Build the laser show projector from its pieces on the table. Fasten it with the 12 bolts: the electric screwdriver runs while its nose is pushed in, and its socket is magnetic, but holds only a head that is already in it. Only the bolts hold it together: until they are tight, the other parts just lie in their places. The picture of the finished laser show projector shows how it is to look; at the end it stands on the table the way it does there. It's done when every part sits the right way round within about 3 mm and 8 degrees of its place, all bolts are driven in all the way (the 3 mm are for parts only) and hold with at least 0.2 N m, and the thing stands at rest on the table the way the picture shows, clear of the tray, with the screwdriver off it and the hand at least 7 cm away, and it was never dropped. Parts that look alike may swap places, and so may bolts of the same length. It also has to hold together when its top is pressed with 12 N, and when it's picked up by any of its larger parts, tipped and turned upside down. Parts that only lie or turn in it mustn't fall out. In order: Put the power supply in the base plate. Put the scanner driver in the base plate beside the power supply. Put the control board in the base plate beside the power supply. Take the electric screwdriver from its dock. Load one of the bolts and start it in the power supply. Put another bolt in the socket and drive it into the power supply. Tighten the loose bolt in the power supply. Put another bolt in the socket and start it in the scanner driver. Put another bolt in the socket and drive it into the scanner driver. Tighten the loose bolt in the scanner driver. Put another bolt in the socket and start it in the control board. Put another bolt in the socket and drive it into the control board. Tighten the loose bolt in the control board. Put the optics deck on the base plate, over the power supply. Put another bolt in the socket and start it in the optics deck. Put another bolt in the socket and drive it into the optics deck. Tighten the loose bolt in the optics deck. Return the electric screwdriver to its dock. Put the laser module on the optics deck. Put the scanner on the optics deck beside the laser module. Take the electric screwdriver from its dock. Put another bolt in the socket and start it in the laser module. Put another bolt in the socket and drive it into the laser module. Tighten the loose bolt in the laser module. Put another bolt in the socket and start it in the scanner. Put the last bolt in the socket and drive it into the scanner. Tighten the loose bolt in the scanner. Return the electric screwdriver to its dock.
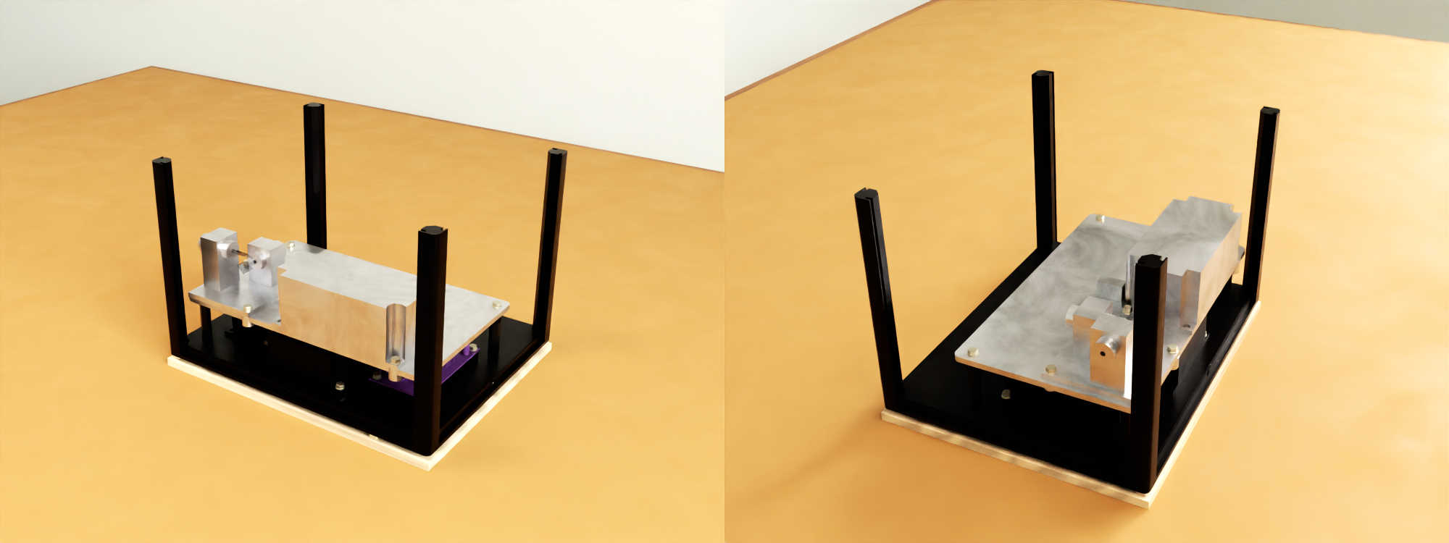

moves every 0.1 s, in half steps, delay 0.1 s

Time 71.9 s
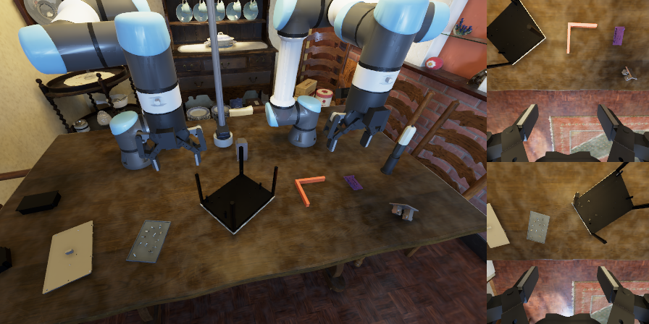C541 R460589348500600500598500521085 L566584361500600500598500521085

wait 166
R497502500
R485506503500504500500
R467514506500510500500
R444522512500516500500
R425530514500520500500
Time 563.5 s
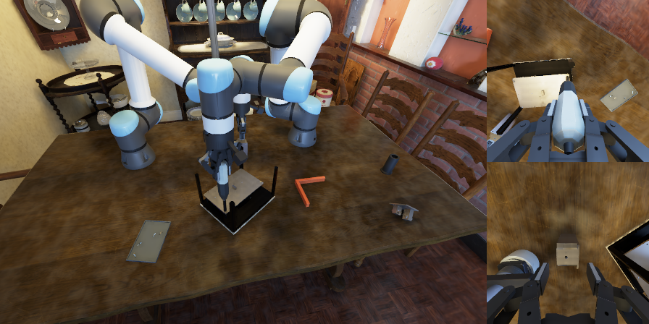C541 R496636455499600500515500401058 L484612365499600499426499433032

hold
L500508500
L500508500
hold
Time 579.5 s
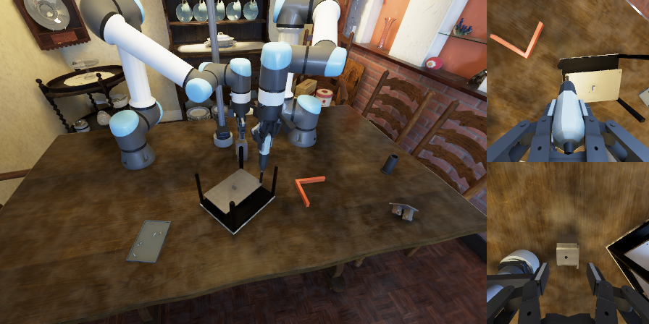C541 R496636455499600500515500401058 L518611400496600499426496433032

hold
hold
hold
hold
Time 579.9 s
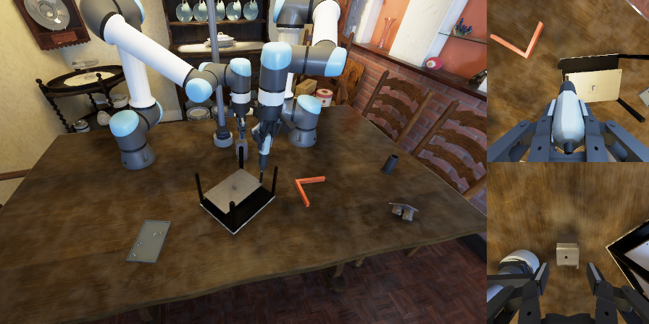C541 R496636455499600500515500401058 L518611400496600499426496433032

L498498499
L498494499
L500486500
L502474501500498503500
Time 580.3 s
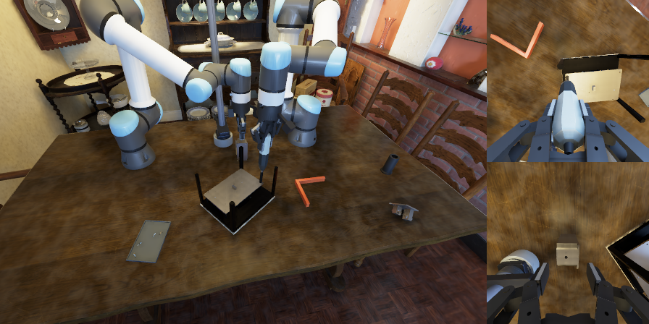C541 R496636455499600500515500401058 L518611400496600499426496433032

L507470501500490503500
L516474503500482500500
L522482505501474498500
L525488507501468498500
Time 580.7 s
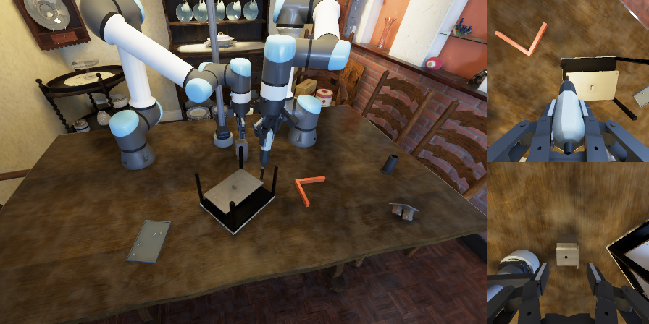C541 R496636455499600500515500401058 L520606400495600498433496426032

L528496507503464500500
L531496507502462501500
L531496507500464500500
L531496507501462498500
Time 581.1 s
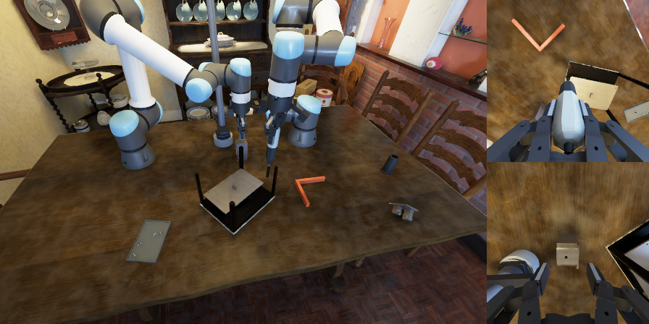C541 R496636455499600500515500401058 L526605402495600499455497411032

L531496507503462500500
L531496507502464501500
L528494507500464500500
L528494507501464498500
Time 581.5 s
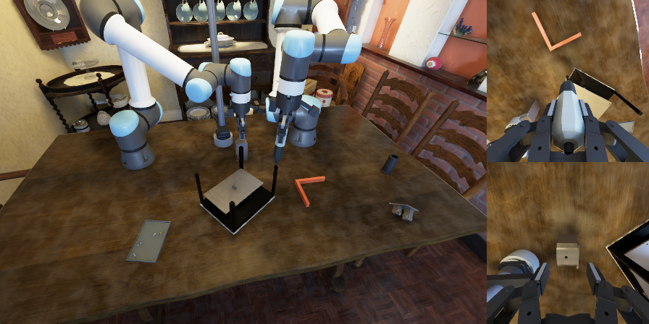C541 R496636455499600500515500401058 L533605403495600498482497402032

L529496505501462498500
L532496505503462500500
L531496507502464501500
L531496507500462500500
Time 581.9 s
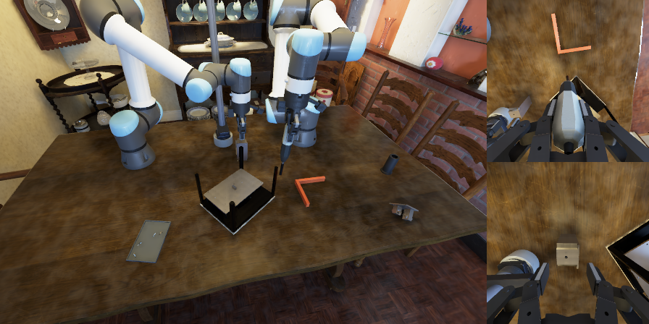C541 R496636455499600500515500401058 L540604405496600498514499401032

L528496507501462498500
L529494508503462500500
L531496507503464500500
L529496505500464500500
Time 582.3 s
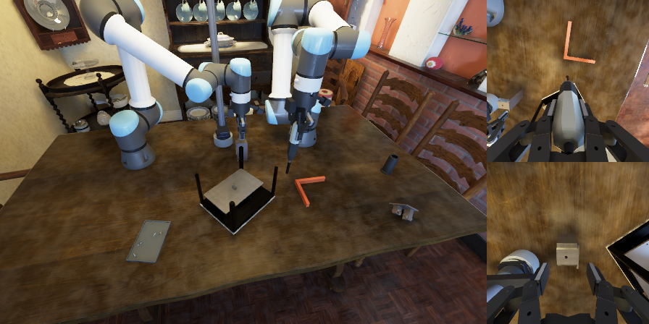C541 R496636455499600500515500401058 L546604406496600498538500407032

L531496507500462500500
L531494507500464500500
L531494507503464500500
L529494508503462500500
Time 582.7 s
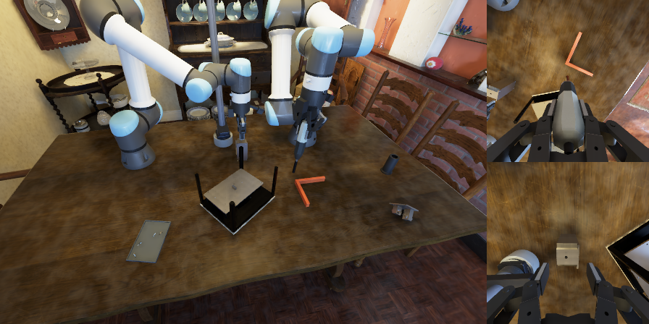C541 R496636455499600500515500401058 L552604407496600498562500422032

L529496508501462498500
L531496507500464500500
L529496505500464500500
L531496507502462501500
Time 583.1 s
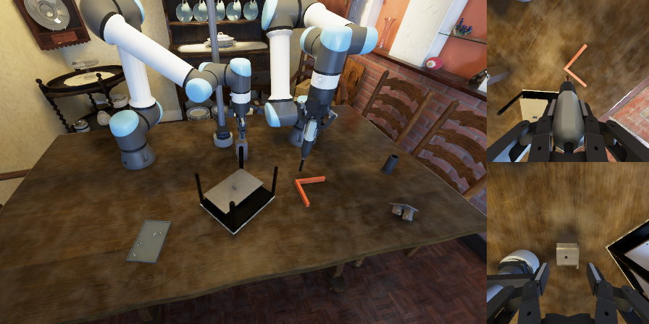C541 R496636455499600500515500401058 L559603409497600498581501442032

L529496508503462500500
L529496508501462498500
L528494507501464498500
L531494507500462500500
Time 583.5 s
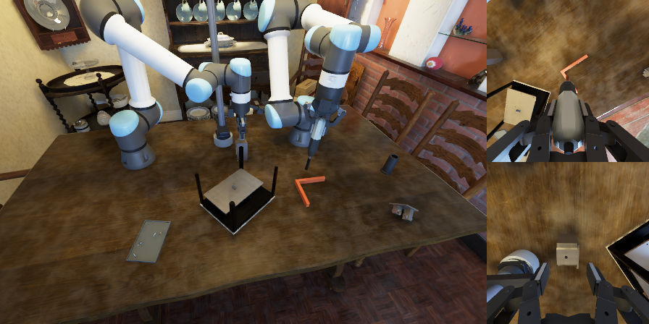C541 R496636455499600500515500401058 L565603411498600498595502467032

L531494507500462500500
L531496507502464501500
L528496507502464501500
L528496507500462500500
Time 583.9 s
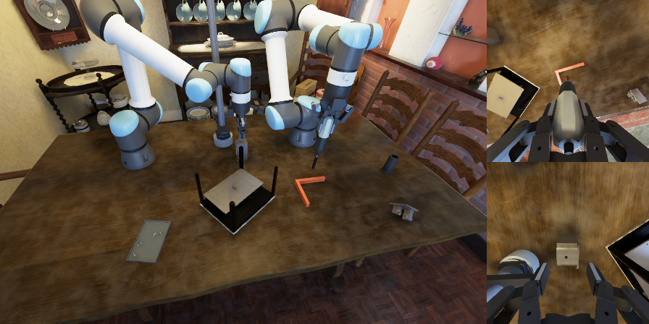C541 R496636455499600500515500401058 L572602412497600498600503495032

L528496507501464498500
L531496507503462500500
L531496507502462501500
L531496507500462500500
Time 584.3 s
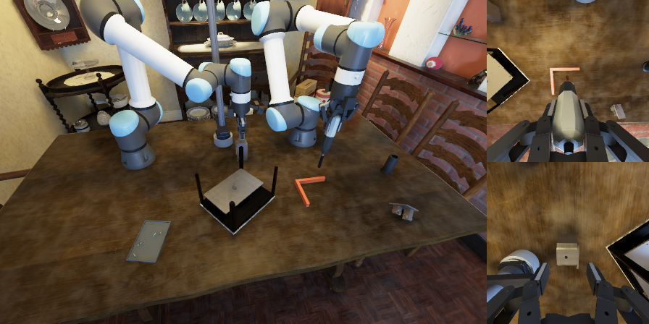C541 R496636455499600500515500401058 L578602414498600498597503524032

L531496507500464500500
L531496507501464498500
L531496507503462500500
L529496508502462501500
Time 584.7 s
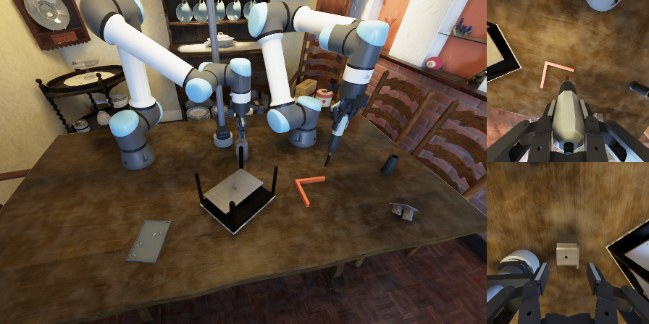C541 R496636455499600500515500401058 L585602415498600498587503550032

L528496507500464500500
L531494507500464500500
L531494507500462500500
L531494507500462500500
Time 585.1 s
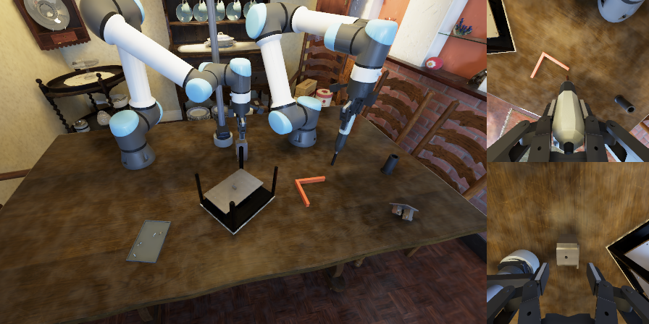C541 R496636455499600500515500401058 L592601416498600498569503572032

L531496507501462498500
L528496507503464500500
L522496505502472501500
L512496502
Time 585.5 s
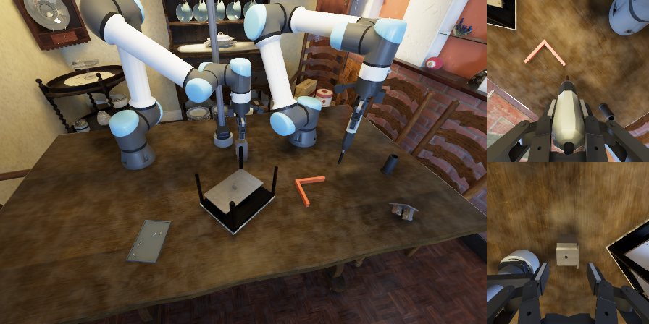C541 R496636455499600500515500401058 L598601418498600498545502589032

hold
hold
hold
L502496501498496499500
L512496504500484500500
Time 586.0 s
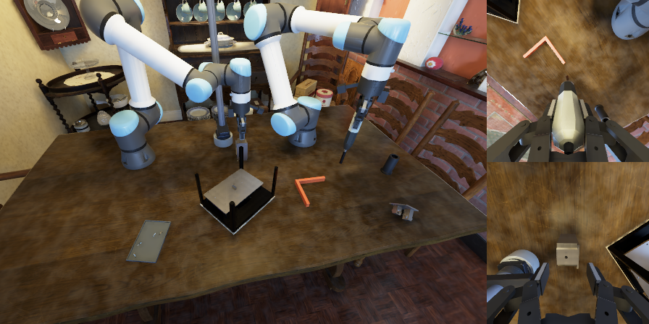C541 R496636455499600500515500401058 L599601418498600498544502590032

L523496506500470500500
L531496507502462501500
L531496507500462500500
L531496507500462500500
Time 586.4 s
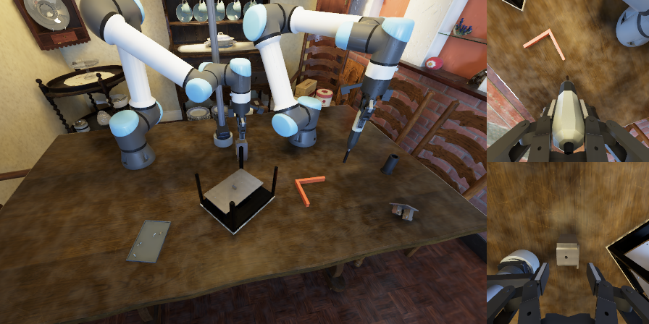C541 R496636455499600500515500401058 L604600419498600498523502597032

L528496507500462500500
L528496507502464501500
L531494507503464500500
L531494507501464498500
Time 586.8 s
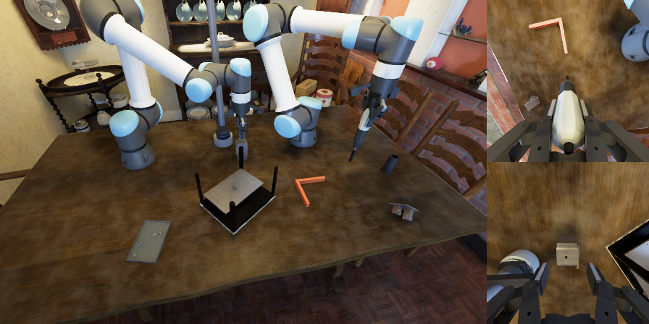C541 R496636455499600500515500401058 L610600421498600498495502600032

L531496507500462500500
L531496507500462500500
L529496505500462500500
L529494505500462500500
